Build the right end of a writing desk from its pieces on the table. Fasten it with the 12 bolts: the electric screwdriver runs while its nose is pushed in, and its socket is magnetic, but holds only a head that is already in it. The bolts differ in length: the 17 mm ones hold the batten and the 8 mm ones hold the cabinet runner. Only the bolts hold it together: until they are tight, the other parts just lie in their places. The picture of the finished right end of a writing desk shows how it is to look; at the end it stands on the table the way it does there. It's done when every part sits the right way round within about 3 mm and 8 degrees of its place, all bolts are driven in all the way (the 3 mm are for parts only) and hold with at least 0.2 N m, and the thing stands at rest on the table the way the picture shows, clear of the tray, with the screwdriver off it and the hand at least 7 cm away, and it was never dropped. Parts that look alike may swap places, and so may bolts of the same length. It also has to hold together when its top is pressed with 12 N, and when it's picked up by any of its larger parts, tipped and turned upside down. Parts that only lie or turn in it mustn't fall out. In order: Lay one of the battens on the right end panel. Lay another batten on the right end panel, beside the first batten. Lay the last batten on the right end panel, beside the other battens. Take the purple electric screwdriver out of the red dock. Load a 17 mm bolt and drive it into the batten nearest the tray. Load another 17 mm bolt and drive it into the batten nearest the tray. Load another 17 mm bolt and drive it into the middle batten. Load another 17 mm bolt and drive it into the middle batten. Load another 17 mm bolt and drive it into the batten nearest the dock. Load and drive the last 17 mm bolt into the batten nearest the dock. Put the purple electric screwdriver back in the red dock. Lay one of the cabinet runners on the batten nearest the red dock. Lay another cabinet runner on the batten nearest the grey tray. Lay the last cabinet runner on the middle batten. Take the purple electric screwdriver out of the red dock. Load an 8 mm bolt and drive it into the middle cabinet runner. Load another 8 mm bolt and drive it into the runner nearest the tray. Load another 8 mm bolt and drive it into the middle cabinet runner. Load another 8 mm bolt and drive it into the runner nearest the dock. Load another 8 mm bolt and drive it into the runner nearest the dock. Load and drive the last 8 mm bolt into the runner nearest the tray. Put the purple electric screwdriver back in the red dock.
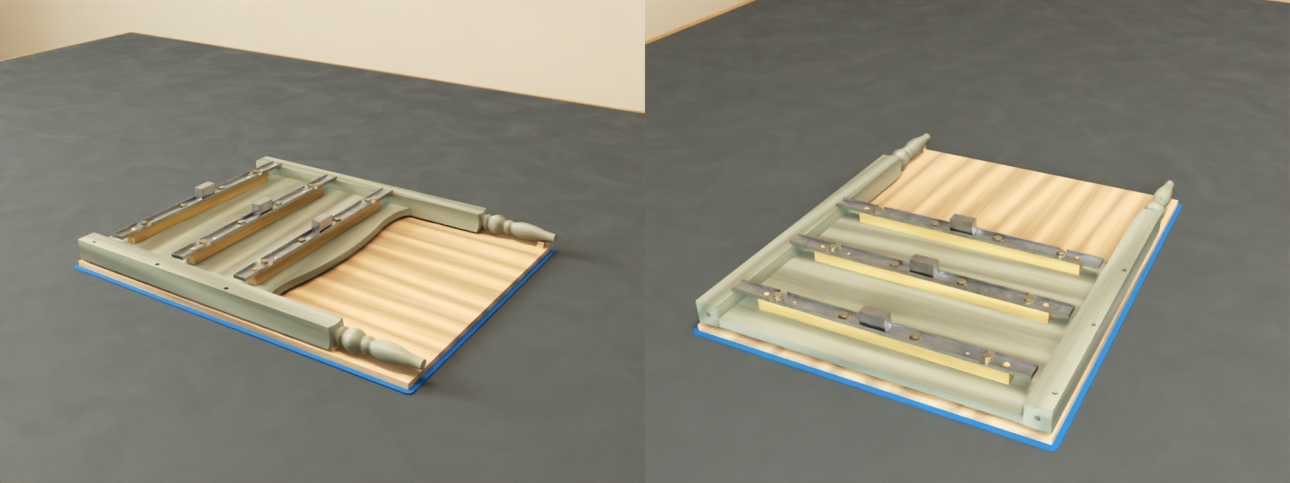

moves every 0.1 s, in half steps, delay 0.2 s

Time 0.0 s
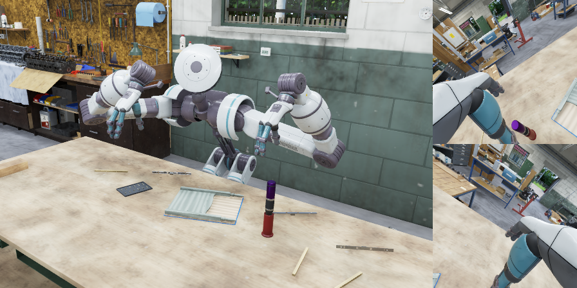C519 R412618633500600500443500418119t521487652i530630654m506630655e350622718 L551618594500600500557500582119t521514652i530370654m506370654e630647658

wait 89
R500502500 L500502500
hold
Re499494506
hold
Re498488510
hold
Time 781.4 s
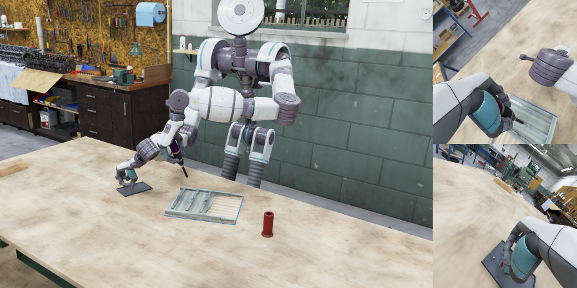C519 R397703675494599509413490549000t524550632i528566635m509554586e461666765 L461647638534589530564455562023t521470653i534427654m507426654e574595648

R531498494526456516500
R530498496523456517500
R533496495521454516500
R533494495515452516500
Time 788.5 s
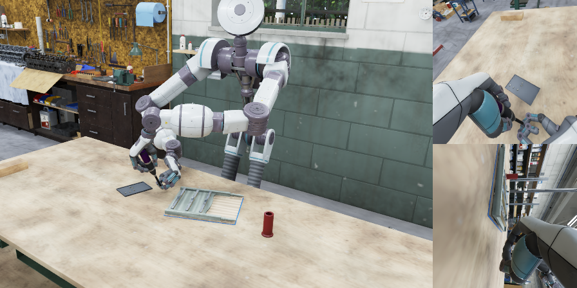C519 R438701669442553438564482425000t525550633i528566635m509554585e401640818 L427669661535590525592463507023t519470653i533428654m507426654e545611659

L504498500510534511500
Rm500500502 L505500502510530511500
L503500503504508502500
R500498500t500503498i501497498 L500500500494482493500
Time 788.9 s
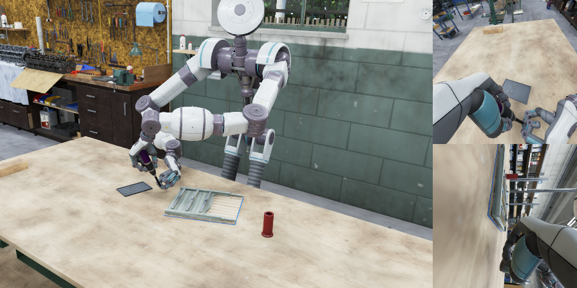C519 R438700669442553438564482425000t525550633i528566635m509554585e401640818 L427669661533591523594471481023t519470653i533428654m507426654e543613660

Rt500504498i501496498m500500499 L498498499490468489500
Rm500500498 L500500500490464489500
Rt499503499i500497499 L500500500490464489500
Rm500501500 L499500497490464489500
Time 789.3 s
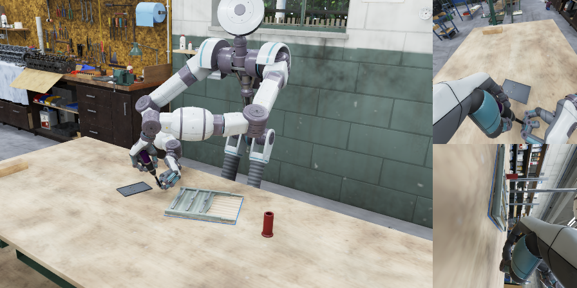C519 R438700669442553438564482425000t525550633i528566635m509554586e401640818 L427669661535591524594466493023t519470653i533428654m507426654e544612660

Rm500500501 L499500497488464488500t505465488
L501502498488464488500
Rt500503498m500500501 L501500498488464488500
L500500496488464488500
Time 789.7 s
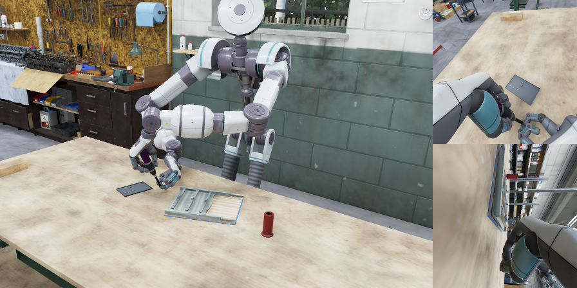C519 R438701669442553438564482425000t524550633i528566635m509555585e401640818 L427669661536590526589459520023t519470653i533428654m507426654e544611659

R500500500 L499500497487466490500
R500500500t500504498 L501500498487466490500
Rm500500499 L501500498488464488500
Rm500499500 L501498498490468489500
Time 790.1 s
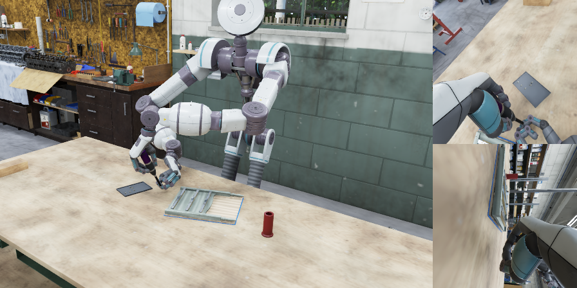C519 R438701669442553438564482425000t525550633i528566635m509555586e401640818 L427670660536589528579455541023t519470653i533428654m507426654e543609659

L500500500497490497500
Rm500500501 L499500502504516506500
L501498503508532510500
L501498503510536511500
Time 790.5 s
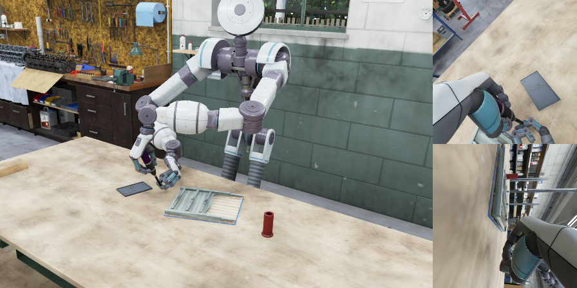C519 R438701669442553438564482425000t525550633i528565635m509554586e401640818 L427670660536589529569454556023t519470653i533428654m507426654e541609659

L501498503510534511500
L500498504510532511500
L501500503507520508500
Rt500505498i501496498m500500499
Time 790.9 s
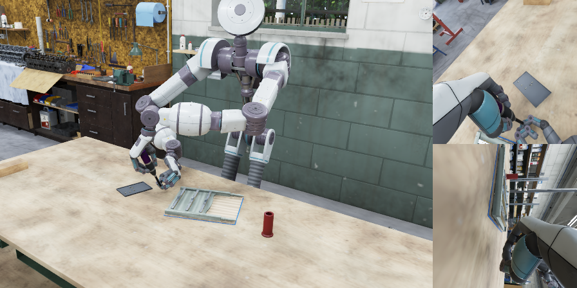C519 R438701669442553438564482425000t525550633i528566635m509554587e401640818 L427670661536590526584457533023t520470653i533428654m507426654e544611659

Rt500505497m500500498 L502498501502502501500
Rt500506497i501495497
Rm500500498 L500500500
Rt500507496i501494496m500500498 L500500500
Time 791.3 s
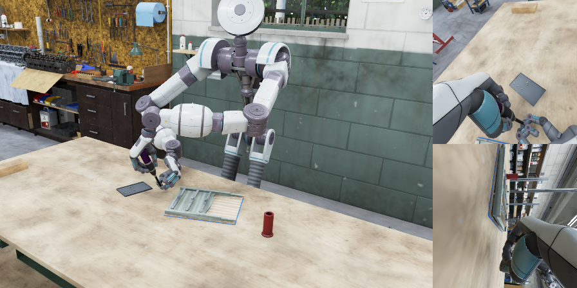C519 R438701669442553438564482425000t525550633i528566635m509554585e401640818 L427669661536590526587458526023t520470653i533428654m507426654e544611659

Rm500501498 Le472644591
Rt500508495i501493496m500501498 L500498500498496499500
Rt500507496i501494497m500501498 L507506499498490495500
Rt500504497i500497498m500500499 L503494493494484493500
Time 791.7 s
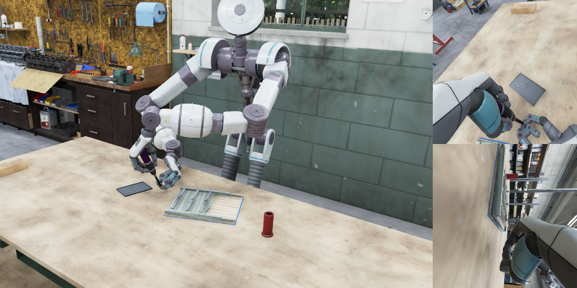C519 R438700669442553438564482425000t524550633i528565635m509555583e401640818 L426669661535590526588459525023t520470653i533428654m507426654e541626668

Rt500503498i500498499m500499502 L496484494491478491500
Rm500499503 L495488496490472489500
Rm500499504 L494486495489468491500
L493480492489470491500
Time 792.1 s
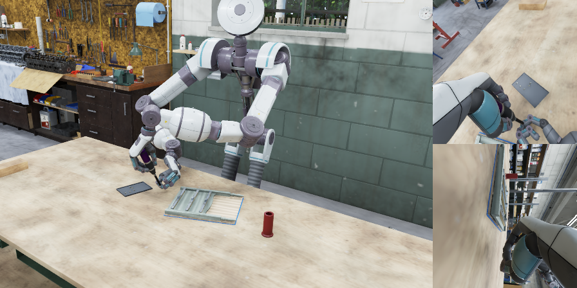C519 R438700669442553438564482425000t524550633i528565635m509555582e401640818 L427668660536589528582456537023t520470653i533428654m507426654e540629671

L493484492492472490500e479480497
Rm500500501 L492482490493478492500e481468489
L491484487494488495500e487466485
L490486489
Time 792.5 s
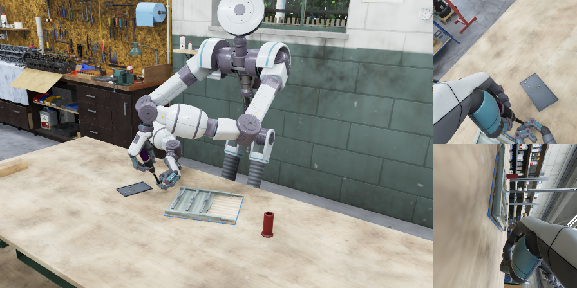C519 R438700669442553438564482425000t524550633i528565635m509554586e401640818 L425665659536588530566453558023t520470653i533428654m507426654e535624670

L494494495e496486494
hold
hold
Rt501504498
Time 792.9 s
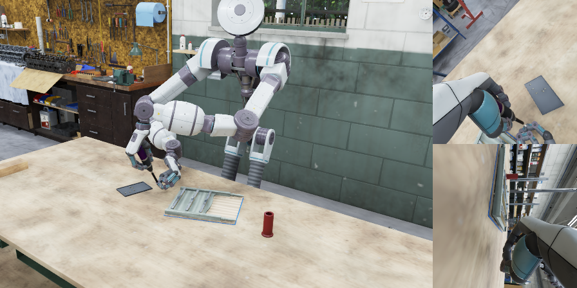C519 R438701669442553438564482425000t524550633i528565635m509554586e401640818 L423664657536588529564453561023t520470653i533428654m507426654e534620668

hold
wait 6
L504502502
L508508506
L511514509500498500500
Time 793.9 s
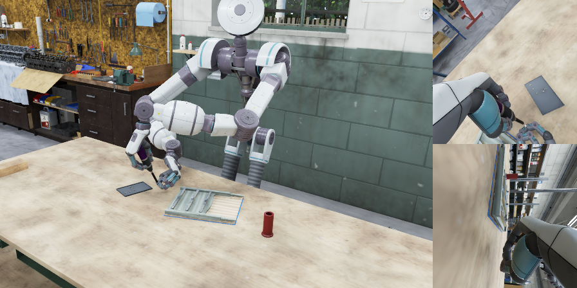C519 R438700669442553438564482425000t524550633i528565635m509554586e401640818 L424664657536589529564454561023t520470653i533428654m507426654e534621668

L512518512
L509518509
L506514507
L503508503
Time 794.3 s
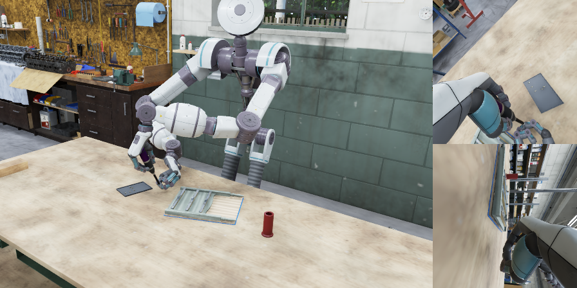C519 R438701669442553438564482425000t524550633i528565635m509554586e401640818 L426668659536589529563454562023t520470653i533428654m507426654e537624669

L503506503
L504504502
L502502501
hold
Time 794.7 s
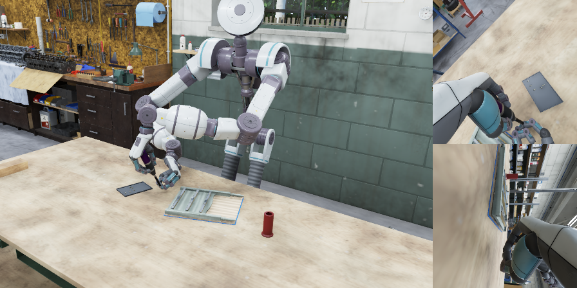C519 R438701669442553438564482425000t524550633i528565635m509554586e401640818 L427670660536589529563454562023t520470653i533428654m507426654e537625669

R500498500
hold
hold
hold
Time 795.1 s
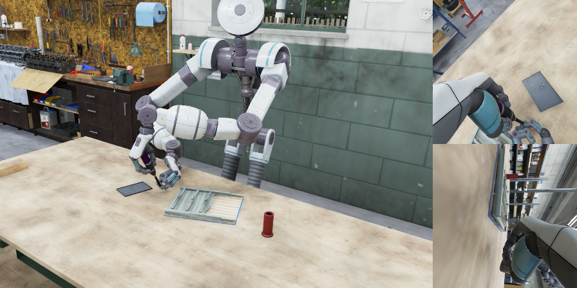C519 R438701669442553438564482425000t524550633i528565635m509554586e401641818 L427670660536588529563454562023t520470653i533428654m507426654e537625669

hold
L500500500t504464488
L500500500502504501500
L500500500505518504500
L502498501508530510500
L505498502510534511500
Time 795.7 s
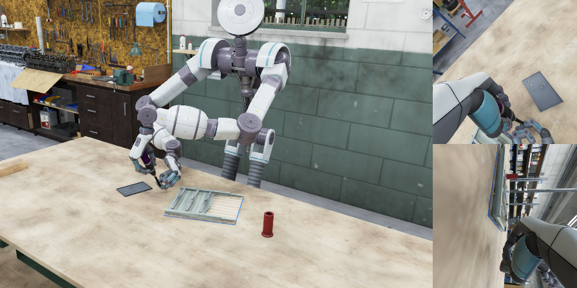C519 R438701669442553438564482425000t524550633i528566635m509554586e401641818 L427670659536588529565453560023t520470653i533428654m507426654e538625669

L506498505512534512500
L503496508512534512500
L499496508510534511500
L497498507511534509500
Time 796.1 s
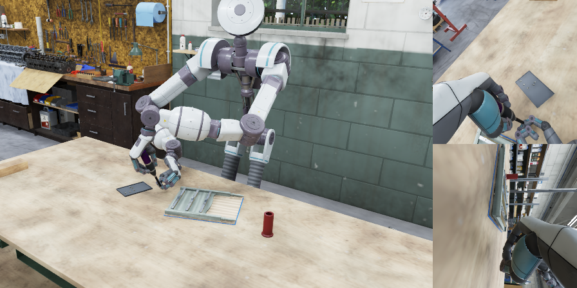C519 R438701669442553438564482425000t524550633i528566635m509554586e401641818 L427670660536589527581456538023t520470653i533428654m507426654e541626668

R500500500 L496500505513534510500
Rt500505497 L497500503512534512500
R500498500i501497499m500500499 L497498501512534512500
Rt501506496i501496498m500500498 L502498501510534511500
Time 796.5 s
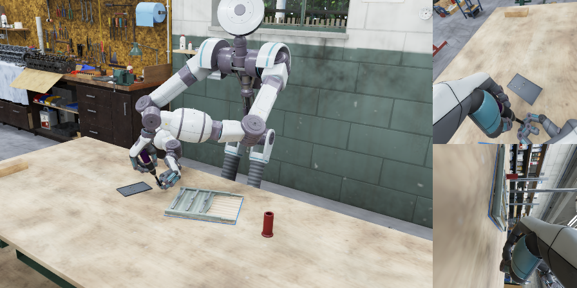C519 R438701669442553438564482425000t524550633i528566635m509554586e401641818 L427669661536590525590460516023t520470653i533428654m507426654e541627668

Rt501507496i501495498 L503498499510534511500
Rm500501498 L506498501513534510500
Ri500496498m500501498 L505498502510526507500
Rt500504497i500498499m500500499 L502498501500500500500
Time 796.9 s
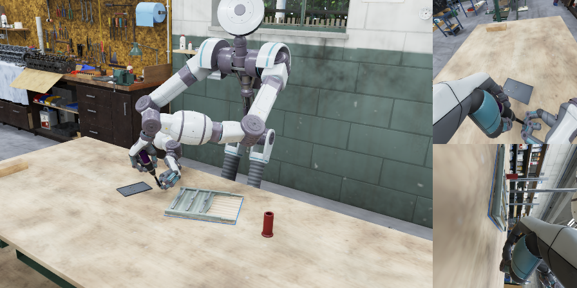C519 R438700669442553438564482425000t525550633i528565635m509554585e401640818 L427669661534591523594469486023t519470653i533428654m507426654e540627669

Rm500500501 L500500500493476492500
Rm500499502 L500500500490466489500
Rm500500503 L500500500490464489500
L498500499487464490500
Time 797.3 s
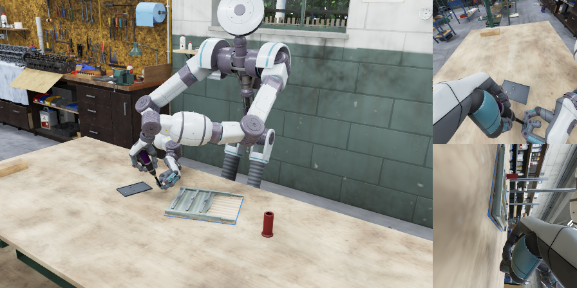C519 R438700669442553438564482425000t525550633i528565635m509555584e401640818 L427669661534591524594467489023t519470653i533428654m507426654e541627669

L499502497487466490500
L499502497490466489500t505464488
L501502498490466489500
Rt500505497 L500500500488466488500
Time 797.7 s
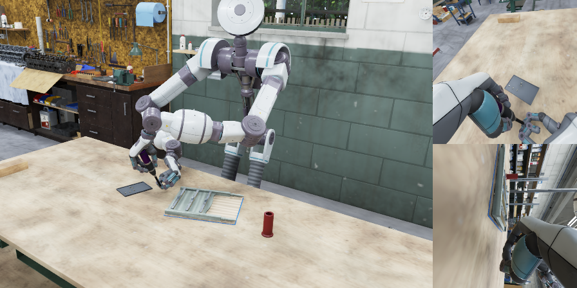C519 R438701669442553438564482425000t525550633i528565635m509555586e401641818 L427670660535590525590460516023t519470653i533428654m507426654e541627669

L501500498487464490500
L499500497487464490500
L501500498488466488500
Rt500504498 L501500498488466488500
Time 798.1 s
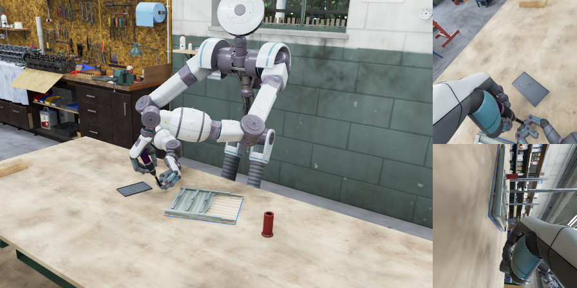C519 R438701669442553438564482425000t525550633i528565635m509555586e401641818 L427670660536589528579455541023t519470653i533428654m507426654e540627669

L501500498491474491500
L500500500500500500500
Rt500505497 L499498502506524507500
Rm500500499 L501498503510534511500
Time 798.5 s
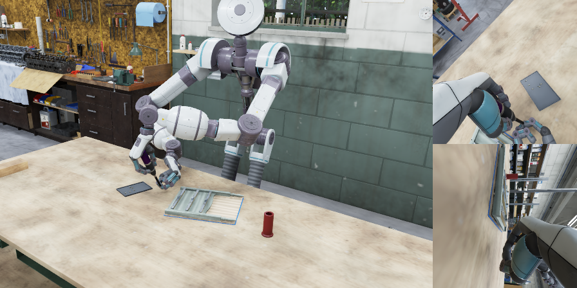C519 R438701669442553438564482425000t525550633i528566635m509555586e401641818 L427670660536589529566454559023t519470653i533428654m507426654e538626670

Rt500506497i501497499 L500498504510534511500
Ri501496498m500500498 L501500503510534511500
Rt500505497i501497499 L500498504511530509500
Ri500498499 L501498503508516506500
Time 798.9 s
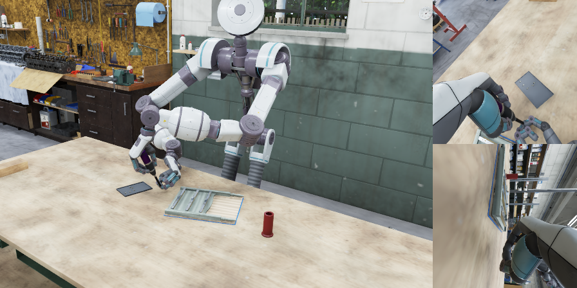C519 R438700669442553438564482425000t525550633i528566635m509555586e401640818 L427670660536589526581456538023t520470653i533428654m507426654e540627669

Rm500500501
L502500501500500500500
Rm500500502
hold
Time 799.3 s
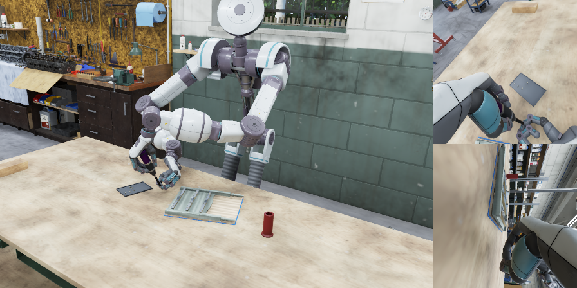C519 R438700669442553438564482425000t525550633i528566635m509555585e401640818 L427670660536590526586457527023t520470653i533428654m507426654e541627669

Lm501518491
Le470576572
L500498500498498499500i497519492
Rt500504498 L501502503497490497500m498517492e488526527
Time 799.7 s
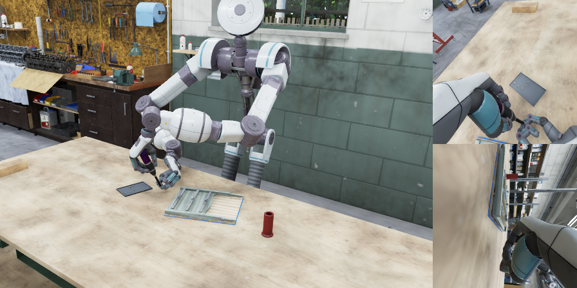C519 R438700669442553438564482425000t524550633i528566635m509555586e401640818 L426669660535590526587458527023t520470653i533428654m509425654e539632674

L496484494492482494500e501478483
L496486494491474491500i496519492e500468476
L497490492492470490500m499518491e498466475
L494482493489470491500e496460474
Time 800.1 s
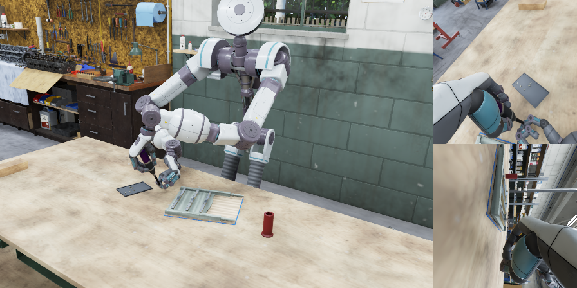C519 R438701669442553438564482425000t524550633i528566635m509555586e401640818 L426669660536589527581456539023t520470653i534428654m508426654e537633675

L493480492491472491500e494456475
L493484490493474492500e489462482
L492482488494480495500t505464488
R501500498 L490484489
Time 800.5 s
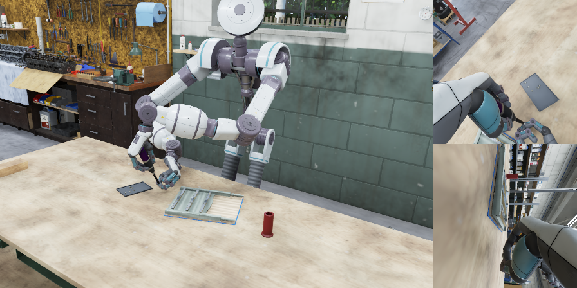C519 R438700669442553438564482425000t524550633i528566635m509555586e401640818 L425665658536589529567454558023t520470653i534428654m508426654e535625670

L491490491498498499500
R500500500
L498494499
hold
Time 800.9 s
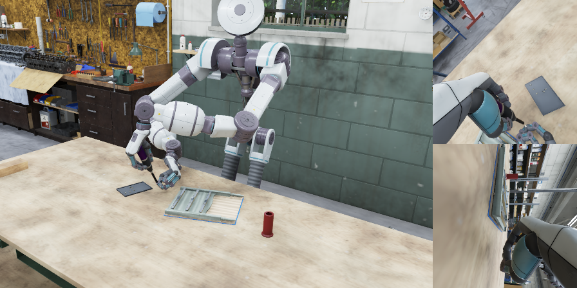C519 R438700669442553438564482425000t524550633i528566635m509555586e401640818 L423663656536589529564454562023t520470653i534428654m508426654e533623670

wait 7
L502498501
L505504504
L508510506
L511516509
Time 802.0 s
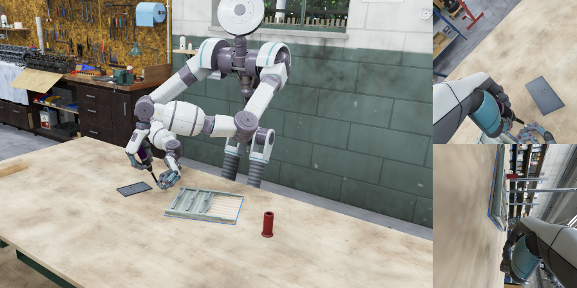C519 R438700669442553438564482425000t524550633i528566635m509555586e401640818 L424664656536589529564454562023t520470653i534428654m508426654e534623670

L513518510
L511518509
L508514506
L503508503
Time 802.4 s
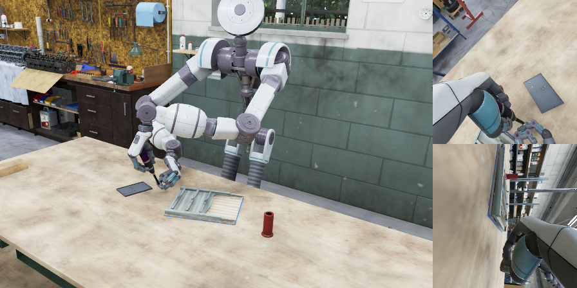C519 R438701669442553438564482425000t524550633i528566635m509555586e401640818 L426668659536589529564454562023t520470653i534428654m508426654e536626671

L501506503
L501504503
L502504501
R502498501
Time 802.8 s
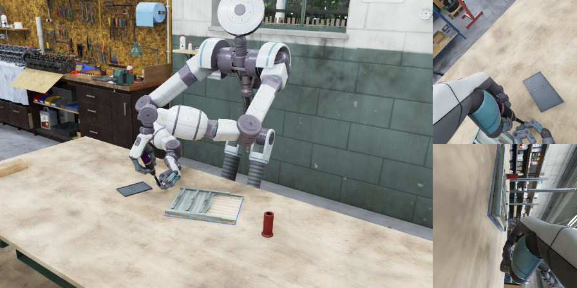C519 R438701669442553438564482425000t524550633i528566635m509555586e401640818 L427670659536589529564454562023t520470653i534428654m508426654e537627671

hold
hold
hold
hold
hold
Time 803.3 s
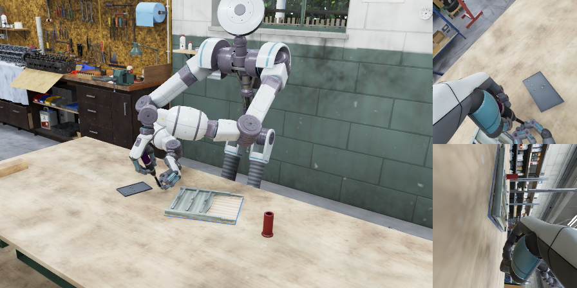C519 R438701669442553438564482425000t524550633i528566635m509555586e401640818 L427670659536589529564454562023t520470653i533428654m508426654e537627671

Lt506464488
L500500500504508502500
L502500501508520506500
L504498502509530509500t505464488
L505496504510534511500
L502496505512534512500t504464488
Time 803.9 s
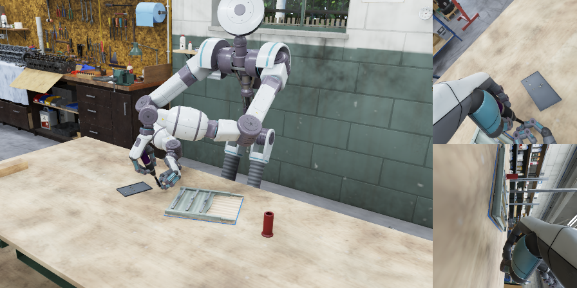C519 R438700669442553438564482425000t524550633i528566635m509555586e401640818 L427670659536589529569454556023t521470653i534428654m508426654e538627671

L501498507512534512500
L499498508512534512500
L497498507511534509500
L496498505511534509500
